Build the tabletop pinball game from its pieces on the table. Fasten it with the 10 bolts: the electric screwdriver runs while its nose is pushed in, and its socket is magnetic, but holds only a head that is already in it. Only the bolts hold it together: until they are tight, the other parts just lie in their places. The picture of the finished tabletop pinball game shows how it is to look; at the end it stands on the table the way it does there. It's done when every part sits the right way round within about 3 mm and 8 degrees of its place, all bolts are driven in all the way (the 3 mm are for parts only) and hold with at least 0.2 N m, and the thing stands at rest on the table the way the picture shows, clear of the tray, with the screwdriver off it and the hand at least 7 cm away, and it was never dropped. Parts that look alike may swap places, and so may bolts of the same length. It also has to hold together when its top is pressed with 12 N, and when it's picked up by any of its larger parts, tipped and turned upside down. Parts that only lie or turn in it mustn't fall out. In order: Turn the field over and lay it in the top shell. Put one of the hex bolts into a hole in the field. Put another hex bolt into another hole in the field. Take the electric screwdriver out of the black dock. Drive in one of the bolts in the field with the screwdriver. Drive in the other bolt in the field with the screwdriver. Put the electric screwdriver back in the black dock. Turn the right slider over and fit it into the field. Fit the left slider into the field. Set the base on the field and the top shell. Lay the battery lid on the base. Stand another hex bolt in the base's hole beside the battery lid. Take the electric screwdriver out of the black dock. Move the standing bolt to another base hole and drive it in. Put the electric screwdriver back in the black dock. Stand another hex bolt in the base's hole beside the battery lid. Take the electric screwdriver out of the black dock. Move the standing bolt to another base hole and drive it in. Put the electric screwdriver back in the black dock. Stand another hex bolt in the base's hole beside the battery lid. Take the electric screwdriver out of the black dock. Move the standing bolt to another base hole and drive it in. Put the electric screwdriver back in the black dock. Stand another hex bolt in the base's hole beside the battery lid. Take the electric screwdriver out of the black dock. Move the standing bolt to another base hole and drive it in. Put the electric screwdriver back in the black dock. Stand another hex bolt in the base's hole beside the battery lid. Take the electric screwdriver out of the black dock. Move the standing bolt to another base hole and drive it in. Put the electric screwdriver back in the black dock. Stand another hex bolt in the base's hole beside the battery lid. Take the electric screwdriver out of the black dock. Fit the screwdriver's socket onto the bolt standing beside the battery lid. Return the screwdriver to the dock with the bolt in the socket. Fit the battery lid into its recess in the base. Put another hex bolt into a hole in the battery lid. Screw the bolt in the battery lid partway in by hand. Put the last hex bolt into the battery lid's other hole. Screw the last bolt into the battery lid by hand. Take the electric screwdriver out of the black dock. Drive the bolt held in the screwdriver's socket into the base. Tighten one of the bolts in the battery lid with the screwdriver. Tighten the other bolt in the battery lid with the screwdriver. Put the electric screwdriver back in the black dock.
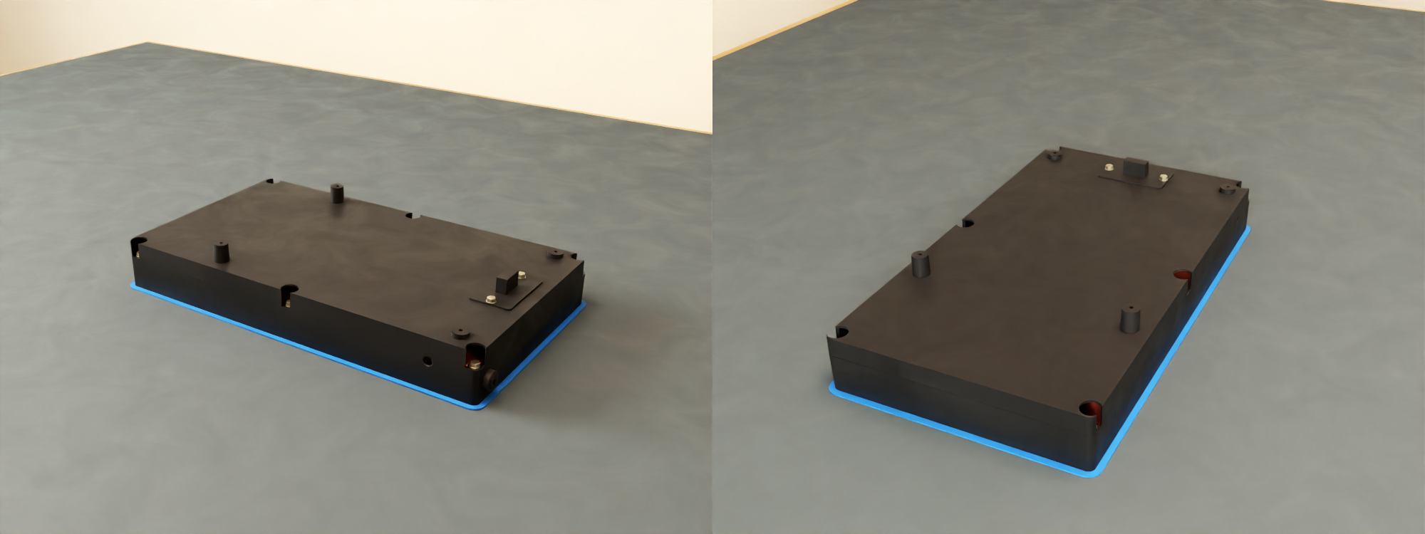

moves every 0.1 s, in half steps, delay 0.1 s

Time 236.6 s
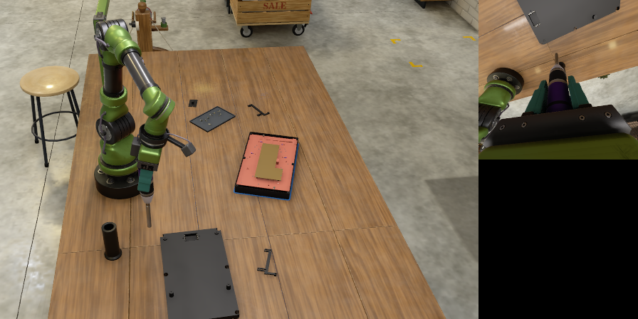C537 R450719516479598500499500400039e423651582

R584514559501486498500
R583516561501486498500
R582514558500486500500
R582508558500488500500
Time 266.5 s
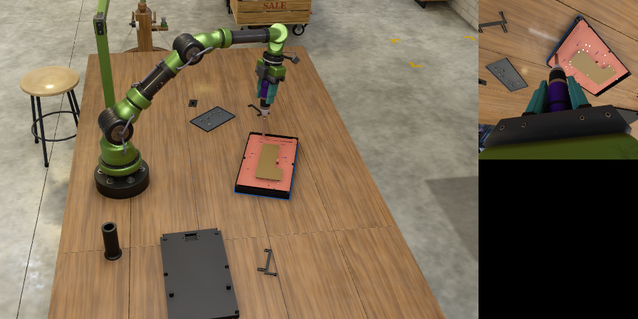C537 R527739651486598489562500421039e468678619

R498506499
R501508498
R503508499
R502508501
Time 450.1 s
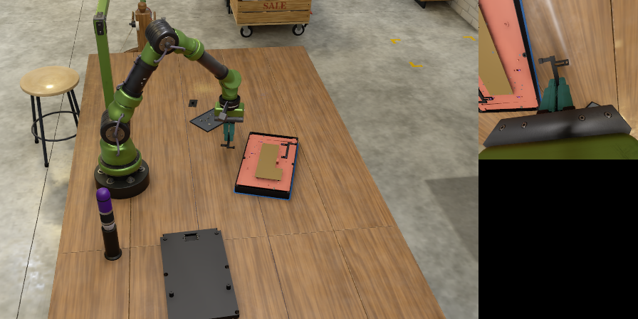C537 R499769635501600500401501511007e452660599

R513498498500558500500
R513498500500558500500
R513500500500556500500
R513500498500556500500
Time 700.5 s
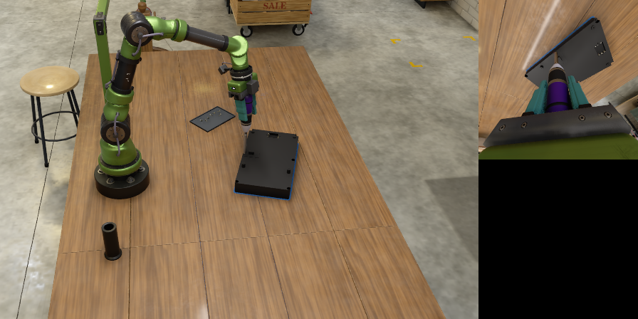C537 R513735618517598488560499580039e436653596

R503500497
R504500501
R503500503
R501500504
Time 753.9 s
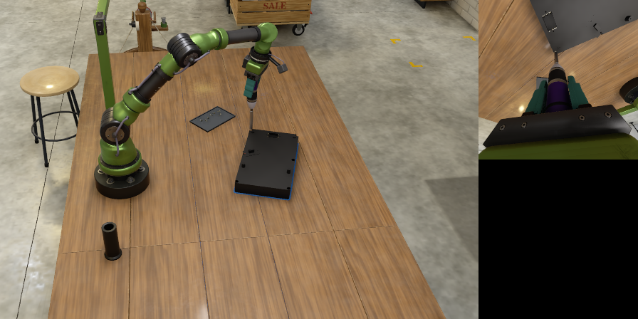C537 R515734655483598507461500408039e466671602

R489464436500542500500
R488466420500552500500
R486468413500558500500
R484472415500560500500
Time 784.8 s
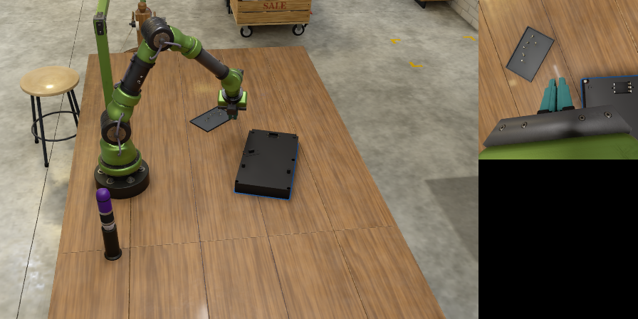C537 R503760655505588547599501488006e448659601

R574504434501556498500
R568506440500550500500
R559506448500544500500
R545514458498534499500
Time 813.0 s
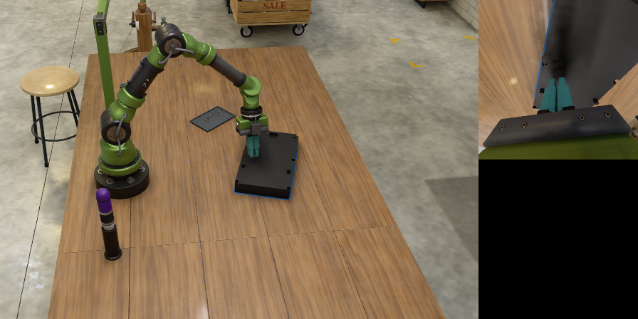C537 R518768611507597479595500531006e457664602

R500512500
R500514500
R500514500
R500512500
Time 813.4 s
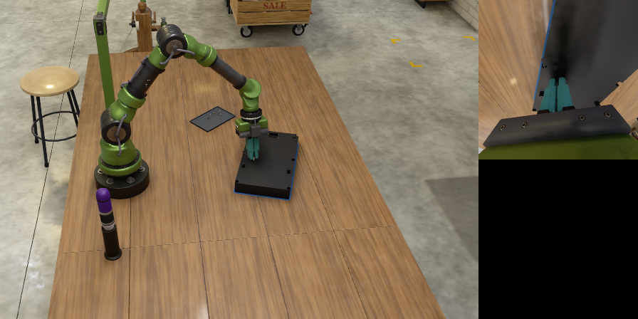C537 R518770611507597479595500531006e458664602

R500506500
R500502500
hold
hold
hold
hold
hold
hold
hold
hold
hold
R500502500
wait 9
R501502498500500500514
hold
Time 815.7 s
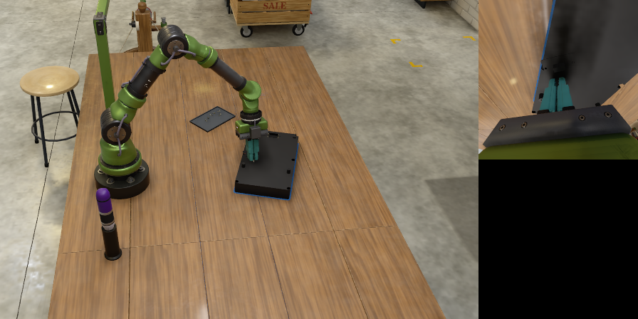C537 R518771611507597479595500531006e458665602

hold
hold
hold
R499500497504514501500
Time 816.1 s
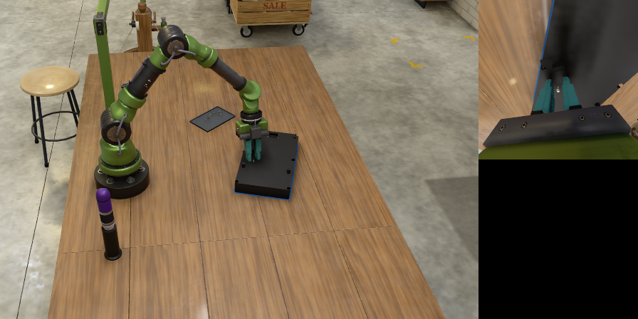C537 R518771611508597479595499531020e459665602

R502494494508534502500
R504492493510546501500
R504494493510550501500
R501498492508550501500
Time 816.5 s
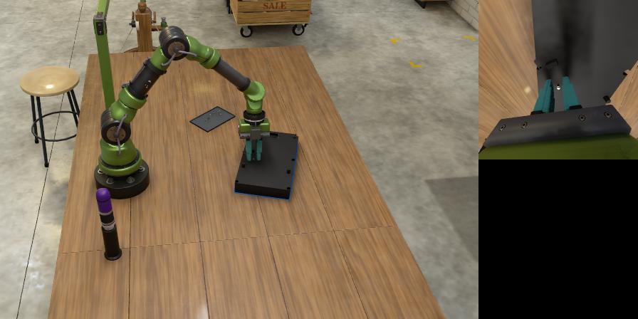C537 R519770610501599484600499505020e459665601

R501500492509550499500
R498502493509552497500
R498502493509552497500
R496500492509552497500
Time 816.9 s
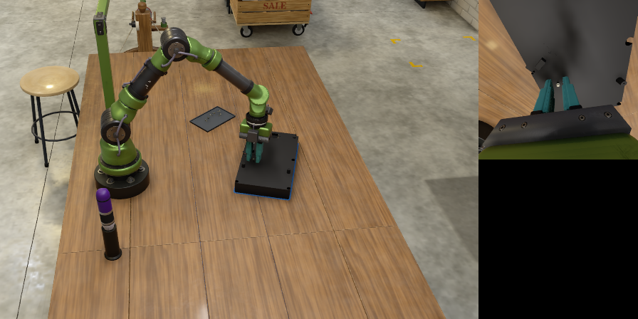C537 R519771608497600491594499467020e460666600

R496500494509552497500
R495500496508552494500
R493500496506554494500
R494500498506540496500
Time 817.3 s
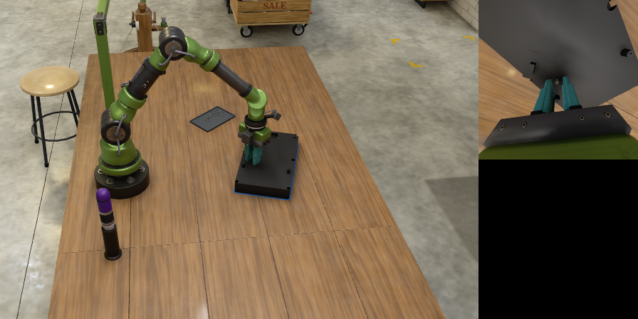C537 R518771607499600499573500432020e459665599

hold
hold
hold
hold
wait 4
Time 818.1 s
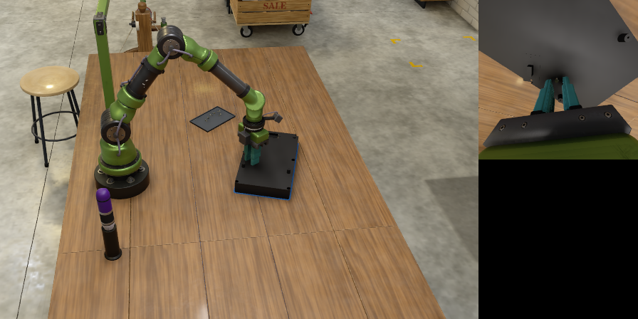C537 R517771607500600501564500424020e457664599

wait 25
R500500500500500500496
hold
R499500502
hold
hold
R498498499500500500484
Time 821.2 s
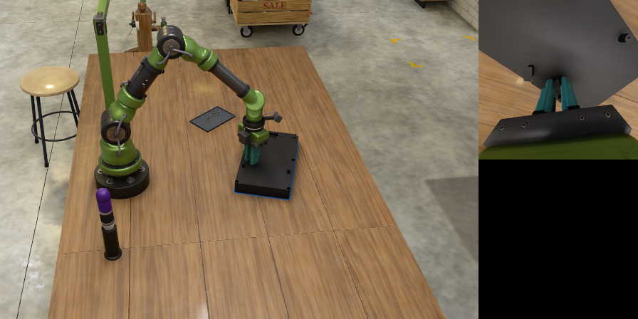C537 R517771607500600501564501424016e457664599

hold
R500500500
hold
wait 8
R500494500
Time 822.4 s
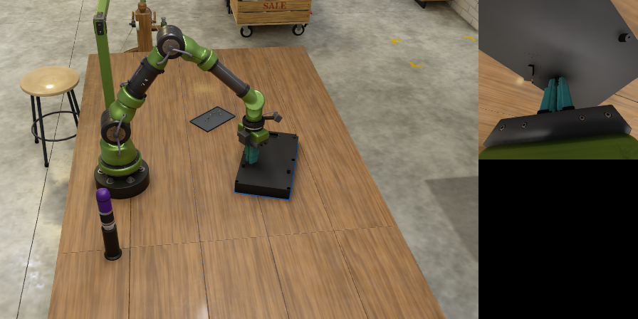C537 R517770607500600501564501424006e457664599

R500482500
R496476507
R486482523
R479490533
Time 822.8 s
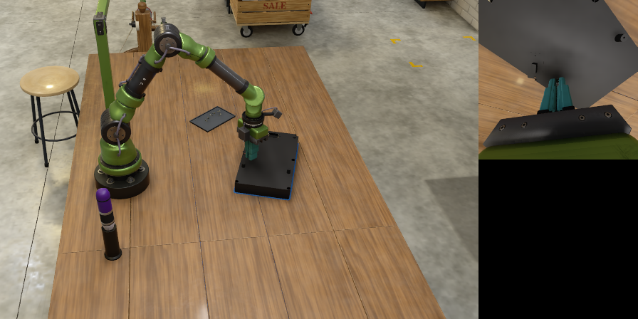C537 R516767608500600501565500424006e455662599

R476494536
R476498534
R479504531
R484512522
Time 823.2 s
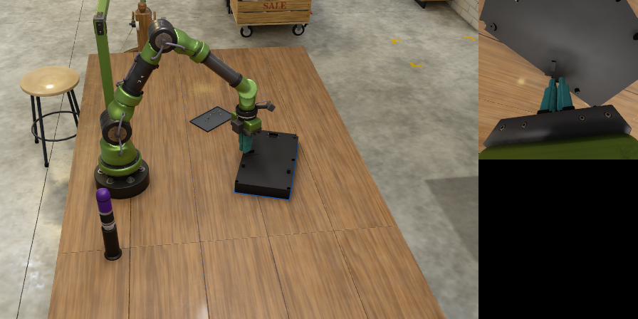C537 R511766616500600500564500424006e451660602

R492516510
R499514502
R500508500
hold
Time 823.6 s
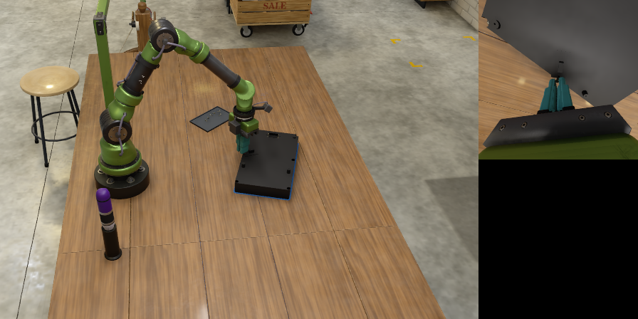C537 R510769618500600501564501424006e452661603

hold
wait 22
R502504501
R503508499
R501510498
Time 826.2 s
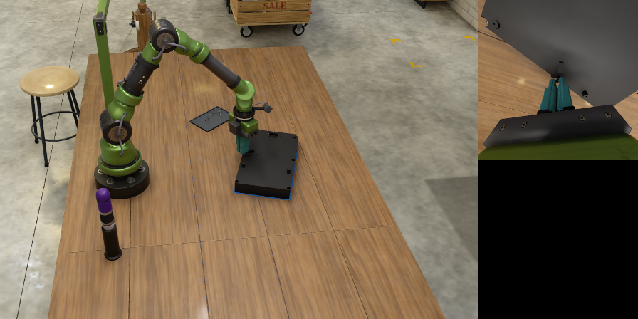C537 R510769618500600501565501424006e452661603

R500508500
R500504500
hold
hold
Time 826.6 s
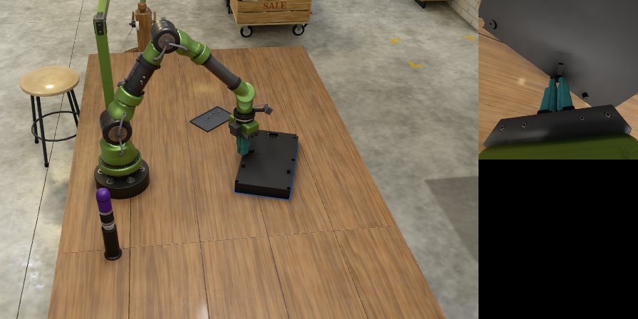C537 R510770618500600501564501424006e453662603

hold
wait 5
R500500500
R500498500
R500496500
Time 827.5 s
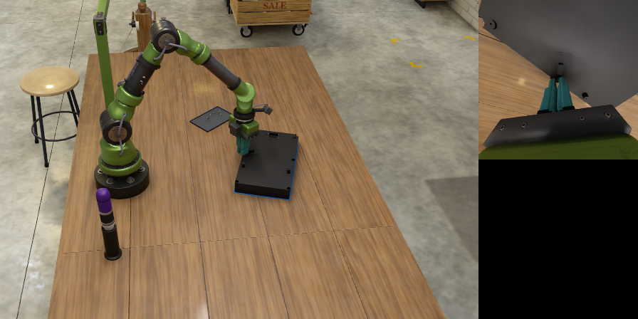C537 R510770618500600501564501424006e453662603

R499496502
R499502502
R499506502
R500506500
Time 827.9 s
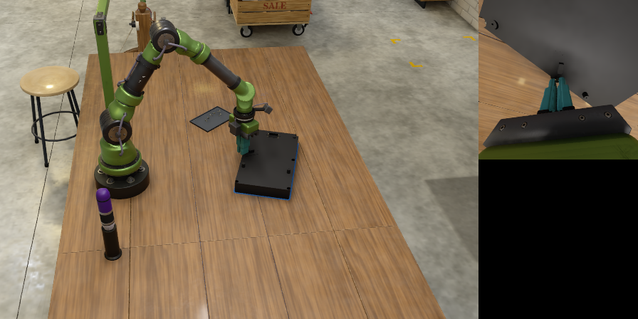C537 R510770618500600501564500424006e453661603

R500504500
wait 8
R500502500
R500498500
R500496500
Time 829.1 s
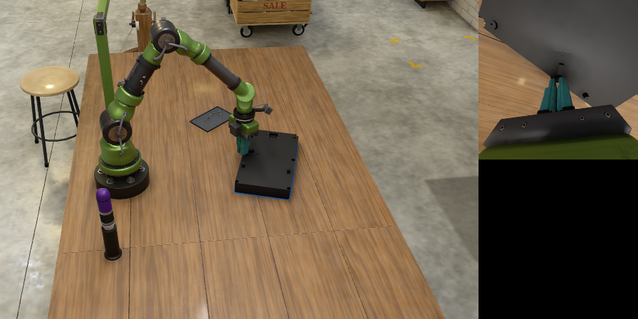C537 R510770618500600501564501424006e453662603

R500496500
R500502500
R500506500
R500508500
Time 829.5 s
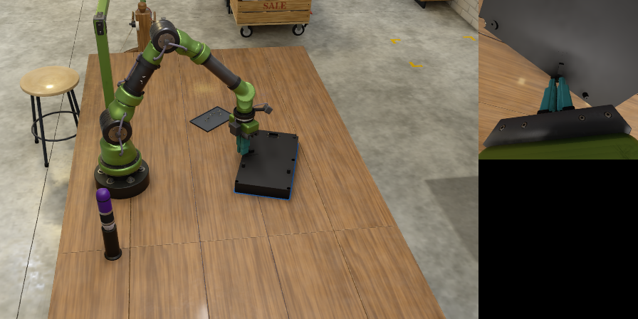C537 R510770618500600501565501424006e453661603

hold
hold
hold
hold
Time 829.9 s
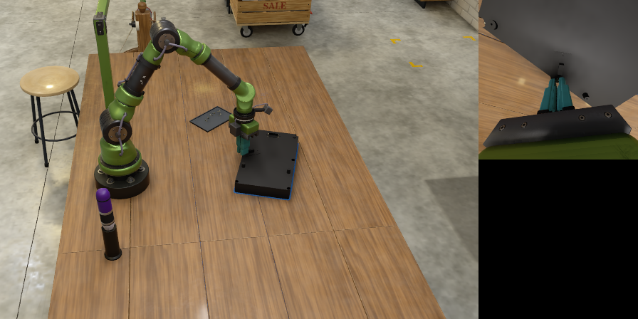C537 R510770618500600501564501424006e453662604

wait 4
R500504500
R500500500
R500498500
R500496500
R498498499
